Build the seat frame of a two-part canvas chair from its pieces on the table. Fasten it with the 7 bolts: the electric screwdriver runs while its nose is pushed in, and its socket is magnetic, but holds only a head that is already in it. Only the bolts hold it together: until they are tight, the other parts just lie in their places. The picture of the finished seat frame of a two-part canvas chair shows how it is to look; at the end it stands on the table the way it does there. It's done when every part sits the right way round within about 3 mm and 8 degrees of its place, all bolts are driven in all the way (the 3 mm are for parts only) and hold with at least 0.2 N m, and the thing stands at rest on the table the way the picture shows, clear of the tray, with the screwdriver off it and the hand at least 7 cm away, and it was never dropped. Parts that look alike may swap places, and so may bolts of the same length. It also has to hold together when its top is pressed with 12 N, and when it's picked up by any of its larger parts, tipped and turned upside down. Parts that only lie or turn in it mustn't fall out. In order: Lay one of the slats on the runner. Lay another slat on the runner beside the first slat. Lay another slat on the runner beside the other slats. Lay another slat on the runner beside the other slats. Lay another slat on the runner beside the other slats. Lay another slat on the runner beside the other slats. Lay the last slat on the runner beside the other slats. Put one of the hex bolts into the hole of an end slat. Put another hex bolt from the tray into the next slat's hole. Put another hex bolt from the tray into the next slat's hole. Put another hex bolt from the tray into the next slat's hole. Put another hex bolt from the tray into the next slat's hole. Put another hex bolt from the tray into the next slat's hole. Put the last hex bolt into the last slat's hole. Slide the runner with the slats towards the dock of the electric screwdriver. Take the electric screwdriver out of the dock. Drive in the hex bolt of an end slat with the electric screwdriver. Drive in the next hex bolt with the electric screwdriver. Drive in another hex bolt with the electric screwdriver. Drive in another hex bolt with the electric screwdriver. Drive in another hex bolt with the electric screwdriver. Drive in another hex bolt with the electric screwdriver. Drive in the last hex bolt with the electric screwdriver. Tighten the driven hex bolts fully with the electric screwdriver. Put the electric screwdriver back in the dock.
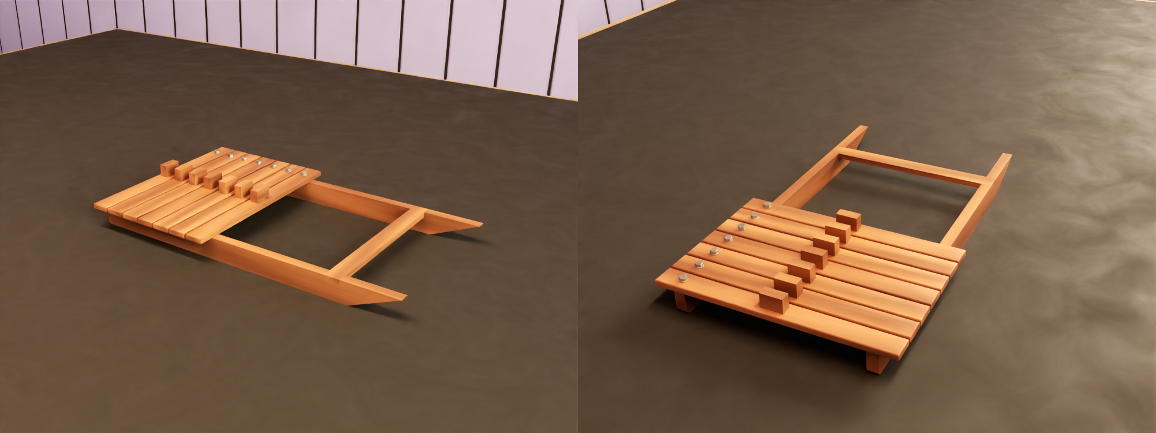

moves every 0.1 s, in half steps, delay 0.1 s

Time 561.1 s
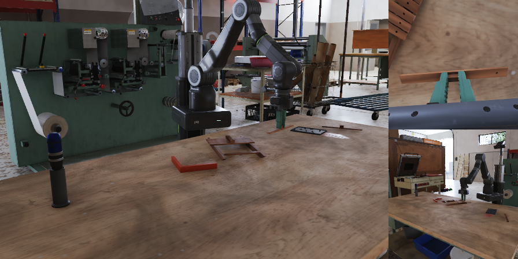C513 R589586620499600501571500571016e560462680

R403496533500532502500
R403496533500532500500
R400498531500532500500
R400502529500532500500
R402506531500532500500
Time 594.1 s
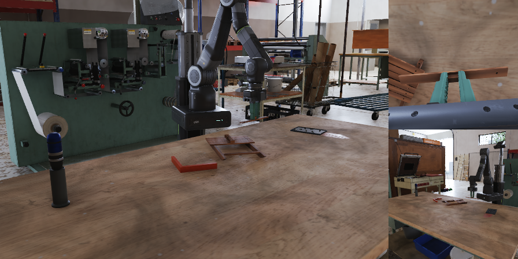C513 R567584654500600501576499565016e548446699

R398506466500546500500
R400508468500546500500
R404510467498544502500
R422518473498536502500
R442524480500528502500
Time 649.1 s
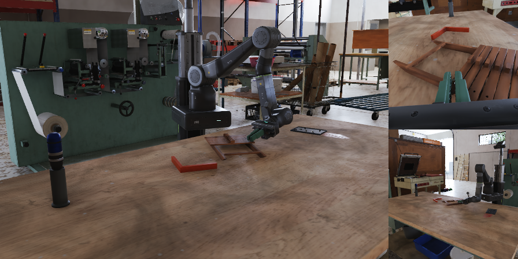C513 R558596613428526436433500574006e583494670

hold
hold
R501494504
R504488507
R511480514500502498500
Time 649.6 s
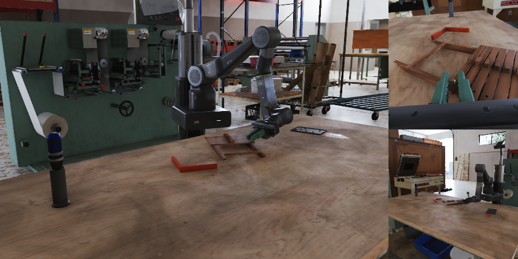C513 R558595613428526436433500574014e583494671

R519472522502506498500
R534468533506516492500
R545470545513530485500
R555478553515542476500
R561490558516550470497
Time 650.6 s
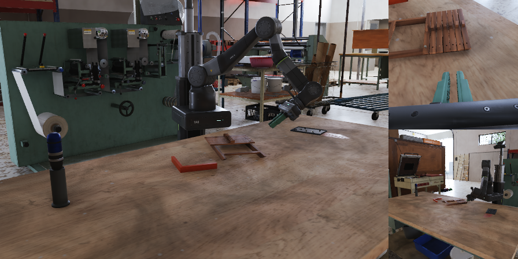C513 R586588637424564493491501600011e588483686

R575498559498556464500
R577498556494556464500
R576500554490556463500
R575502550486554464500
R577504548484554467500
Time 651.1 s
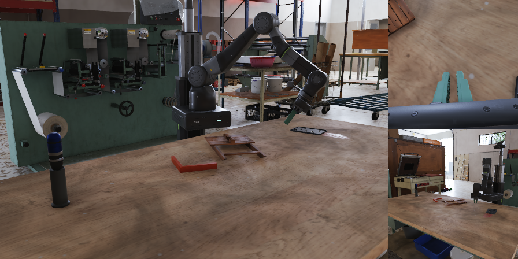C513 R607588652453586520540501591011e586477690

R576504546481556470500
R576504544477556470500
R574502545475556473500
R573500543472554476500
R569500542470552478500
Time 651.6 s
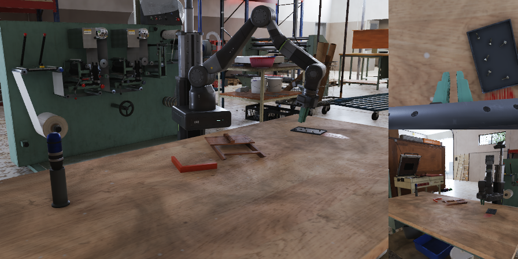C513 R628589664487598516580501560011e583469699

R563504541471550482500
R550510532475542487500
R538516522479530490500
R524518515487518495500
R512518508493510497500
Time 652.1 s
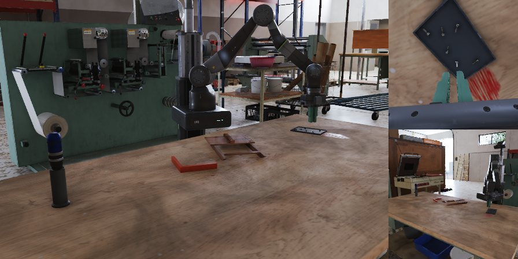C513 R642592672501600494596501527011e587467711

R503516503
R498512500
R498504500
hold
hold
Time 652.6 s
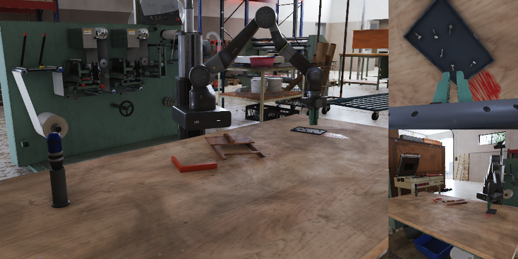C513 R644596673501600492597501525011e589469712

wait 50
R498500500
R497508505500502500500
R494520512
R495528515500502498500
R495532513500502498500
R496528509
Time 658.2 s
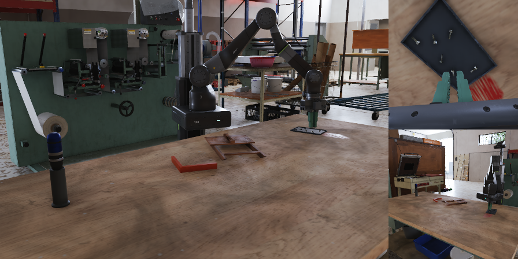C513 R643600675501600492597500523011e591471712

R497520505
R498510500
R498506500
hold
R498502500500500500489
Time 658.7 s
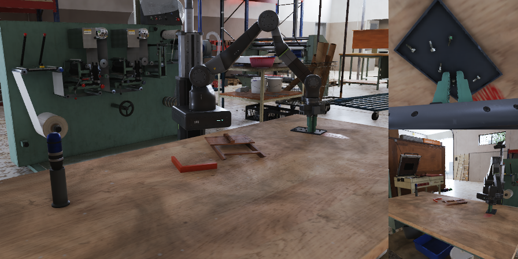C513 R643605675502600492597500523011e593474712

hold
hold
hold
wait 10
R498488500
R495470497
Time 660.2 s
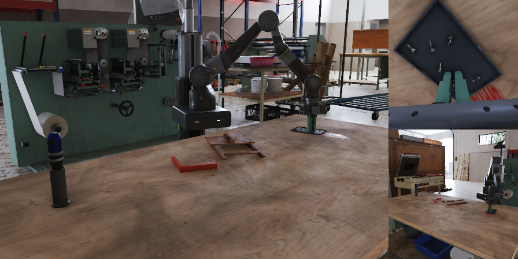C513 R643605676502600493597500523006e593474712

R484454493505490503500
R469448491513480505500
R453458484522468507500
R439472477527456512500
R432484473530450516500
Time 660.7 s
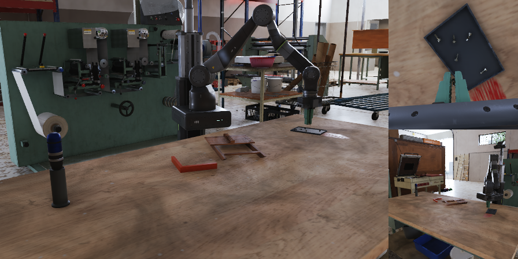C513 R635594673498600504591501540006e586467709

R428488471529450520500
R423488470528450522500
R421488469524448525500
R421490467523448528500
R421492467519448530500
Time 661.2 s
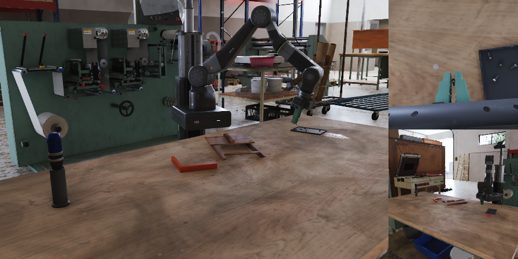C513 R616591665472593522563500578006e583470698

R420494465516448533500
R420492463514448534500
R421490461510448535500
R423492458506446536500
R423494458502446536500
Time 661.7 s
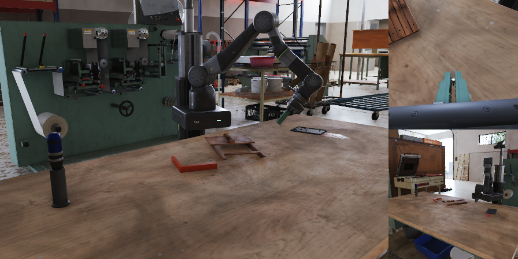C513 R595588655437577513520500598006e586476692

R425494458500446535500
R428492455495446534500
R430490453492446535500
R429492451490446535500
R429496451485448534500
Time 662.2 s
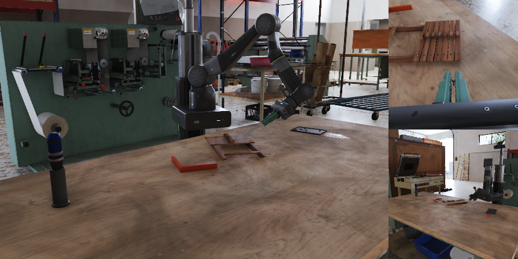C513 R575586642418553476472500596006e588479692

R436500453484450530500
R443504458483452526500
R453512466486462518500
R466522475490474510500
R478524483495486505500
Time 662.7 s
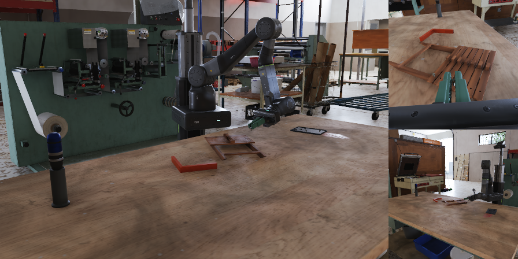C513 R560588631425528440437500578006e588484685

R487520489497494503500
R492514494498498500500
R495508497
R496504501
hold
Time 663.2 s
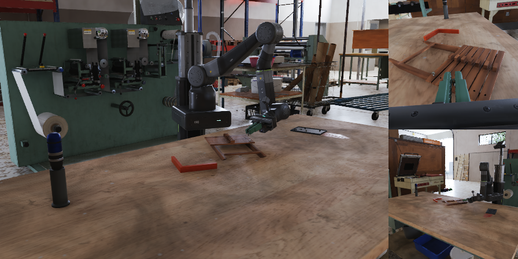C513 R558592628428525436434500575006e588489680

hold
R498498500
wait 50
R497498497
R498500492
R498500490
R498500492
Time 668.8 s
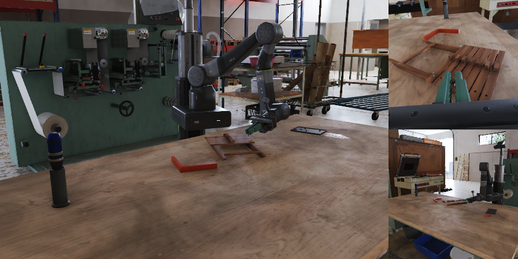C513 R558593627428526436434500575006e588489680

R498498492
R498498490
R495498489
R496500491
R498500492
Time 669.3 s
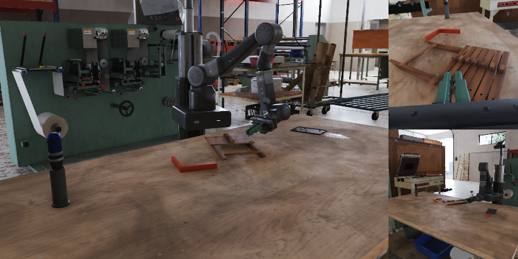C513 R558593625428525436434500575006e587490678

R498500492
R496500491
R495500489
R495500489
R496500491
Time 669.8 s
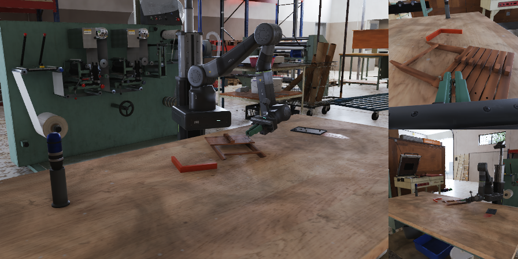C513 R557593622428525436434500575006e585490676

R498498490
R498498490
R498500490
R498502490
R497502495
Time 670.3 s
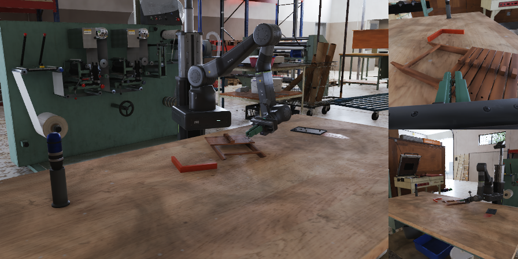C513 R557593619428526436434500575006e584491674

R496502499
R498502500
R498502500
R498502500
hold
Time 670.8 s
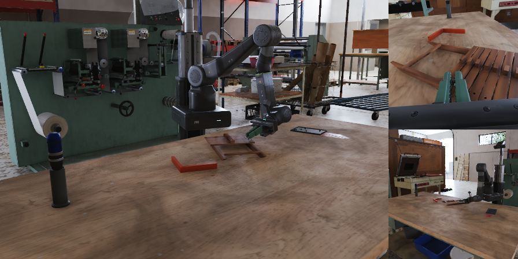C513 R557594618428525436434500575006e584492673

R498500502
R498502502
R498504500
R498506500
R498500500500500500500
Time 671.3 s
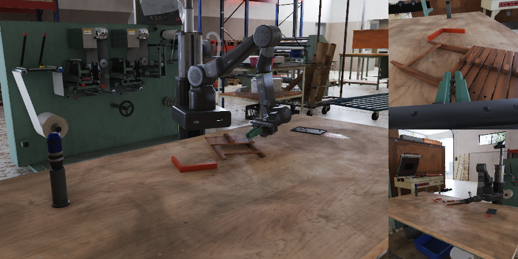C513 R557595618428525436434500575006e584492673

hold
hold
hold
hold
hold
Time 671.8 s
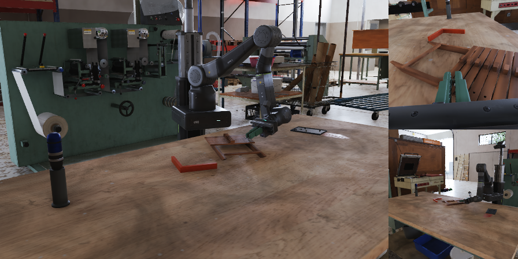C513 R557595618427525436434500575006e585493673

hold
hold
hold
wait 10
R498500500502500498500
R498498500
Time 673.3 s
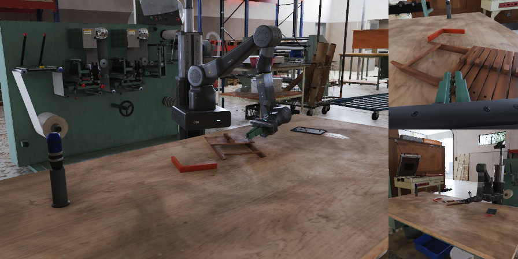C513 R557595618427525436434500575006e585493673

R498496500
hold
hold
R496500501
hold
R498500500
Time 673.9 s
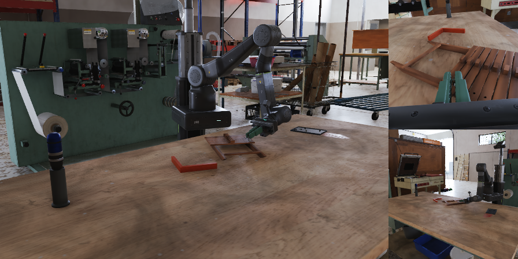C513 R557594618428526436434500575006e584492673

R500500500
hold
R500500502
hold
R497500503
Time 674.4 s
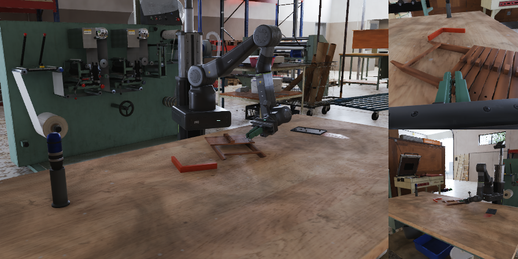C513 R557595618428526436434500575006e584492673

hold
hold
R496502501
R496504501
R496506501
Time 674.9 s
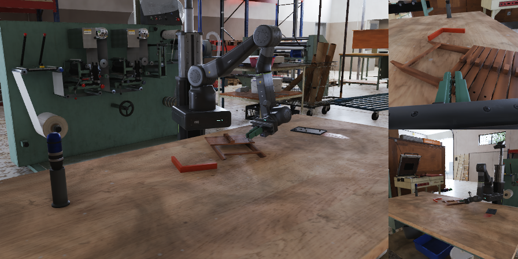C513 R557595618428525436434500575006e584492673

R496508499
R498498500
hold
hold
hold
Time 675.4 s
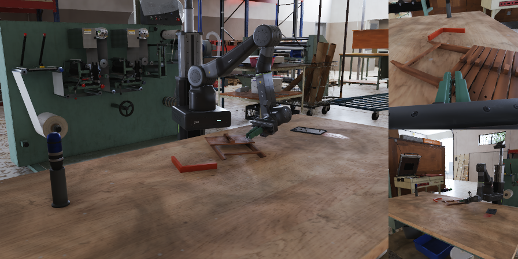C513 R557595618428526436434500575006e584492673

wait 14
R496500501
R496498501
R498496500
R498496500
hold
hold
R498500500
hold
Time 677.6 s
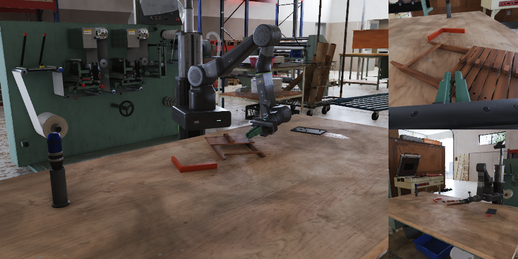C513 R557594618428526436434500575006e584492673

R498500502
R497500503
hold
hold
R498500498
hold
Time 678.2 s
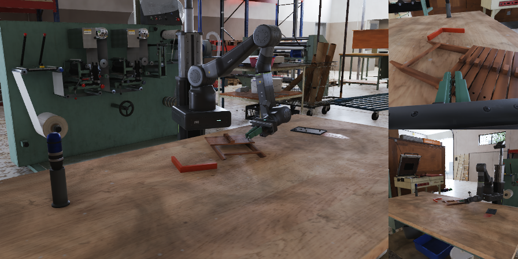C513 R557595618428526436434500575006e584492673

R500500500
hold
hold
R498502502
R498504500
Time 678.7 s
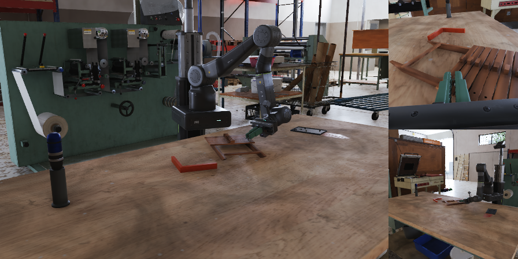C513 R557595618428526436434500575006e584492673

R498504500
R496504501
hold
R498500500
hold
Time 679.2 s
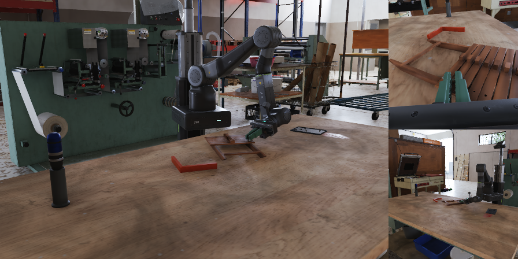C513 R557596618428526436434500575006e584493672

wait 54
R498498500500500500514
R498498500500500500508
hold
hold
hold
R501494504
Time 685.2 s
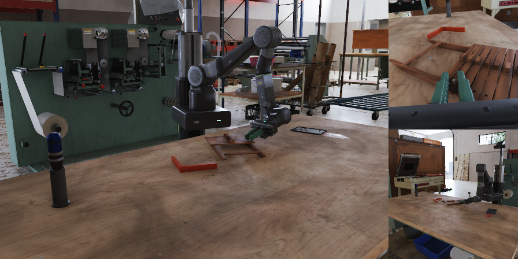C513 R557596618428526436434500575014e584493672

R504488507
R511480514500502500500
R517472521502506498500
R530468530505518493500
R540470540509532488500
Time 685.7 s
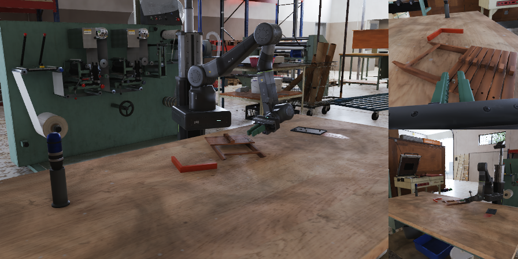C513 R560591621426527439436500577014e585490676

R550478546510544481500
R553488551511552477496
R557494553511556475500
R561498552510556473500
R561498550506556472506
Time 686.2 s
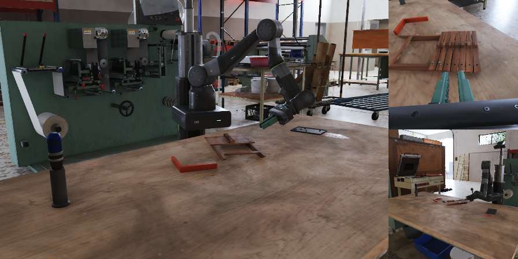C513 R575588634415547477475500597014e589485685

R561496550502558471500
R562496547500558471500
R561498543498558472500
R563498541493558471500
R567498540491558471500
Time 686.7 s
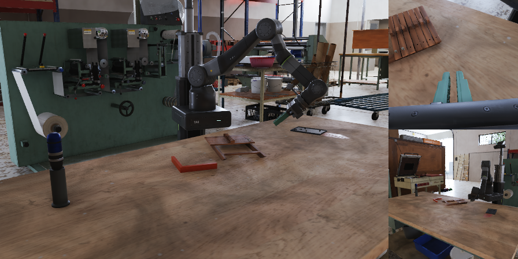C513 R592587646429568519526500597010e588484685

R569500540488558474500
R569502540486560476500
R569502540482560477500
R568500536481558478500
R568500536477558481500
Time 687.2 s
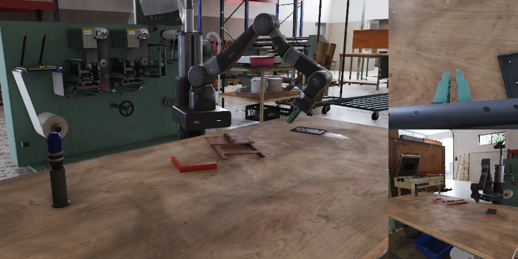C513 R611588657462585537571501570010e585479687

R567500534476558483500
R565502534476558485500
R565502532475556487500
R564502530472556492500
R562502529472556494500
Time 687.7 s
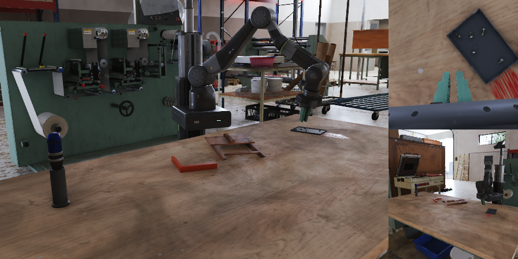C513 R630589665492596528597501525010e583471695

R560502529472556496500
R560502529471556498500
R558504530472554502500
R553504527474552504500
R542508521479544505500
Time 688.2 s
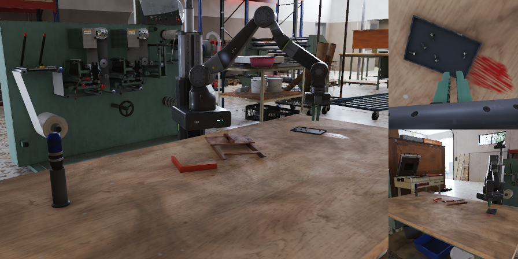C513 R647590673500600503597501474010e588469708

R528512516485532506500
R517516511491520504500
R510518506496510501500
R503514503498504498500
R498510502
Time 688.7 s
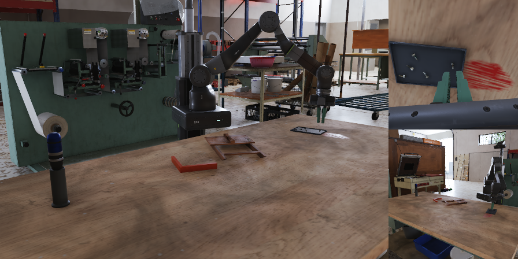C513 R653594676495600493588501453010e594474714

R498504500500502500500
R498500500
R498498500500500500500
hold
hold
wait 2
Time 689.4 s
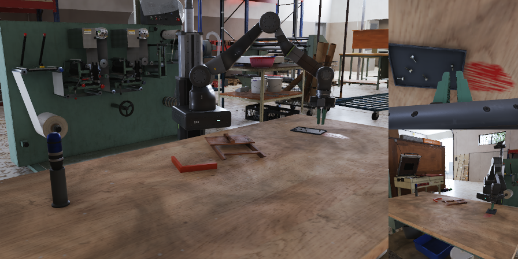C513 R653596676495600493588501453010e595475714

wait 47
R499506504
R502516510
R503528514500498500500
R503534514
R500530510
R499520504
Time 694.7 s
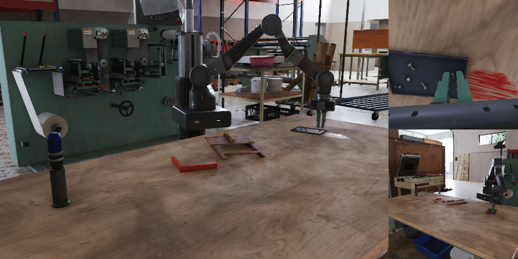C513 R654601678495600493588501453010e597479715

R498514500
R498508500
R498502500
hold
R498502500500500500490
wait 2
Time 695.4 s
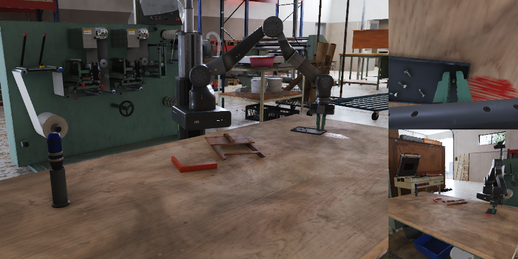C513 R654605678496600493589501453010e599481715

hold
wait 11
R498498500
R496480501500498500500
R491462498502494500500
R480448492509482496500
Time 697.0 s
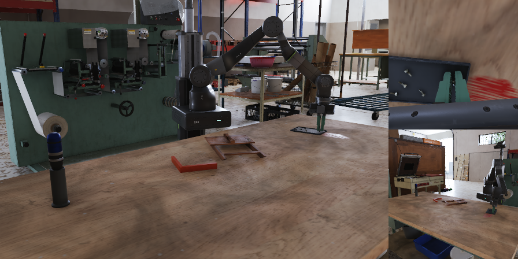C513 R654603678495600493589501454006e598480715

R464452488515468494500
R448466481521454493500
R440480479527448494500
R435486478530444497500
R434488480529442500500
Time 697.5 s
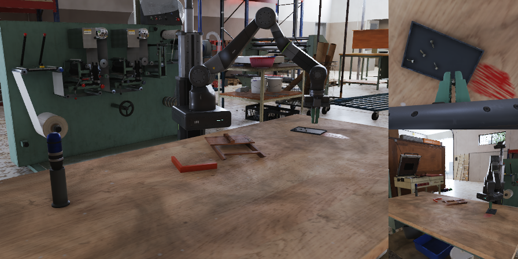C513 R644594675501600508599501484006e588470708

R430490481530442503500
R428490482528442506500
R428490480529442510500
R427488478527442512500
R424490474524442515500
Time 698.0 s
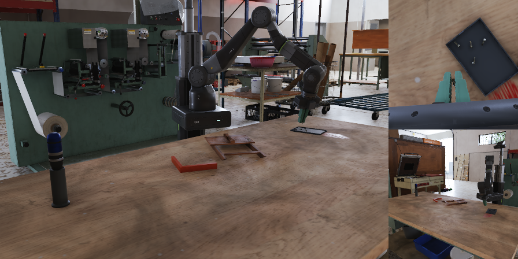C513 R626591670487594532593500537006e584471697

R422490475522442517500
R424490474521442520500
R426492472519442522500
R427492470516442525500
R427492468513442528500
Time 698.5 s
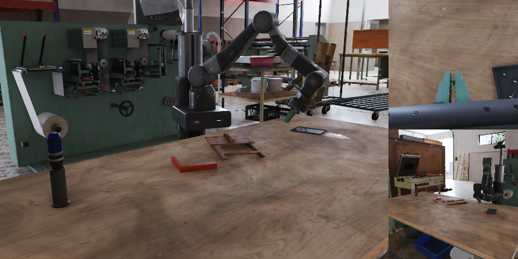C513 R606588662454581536561499579006e585477690

R426494466511442528500
R428494463509442529500
R426496462505440530500
R427496461500440529500
R427496459497440530500
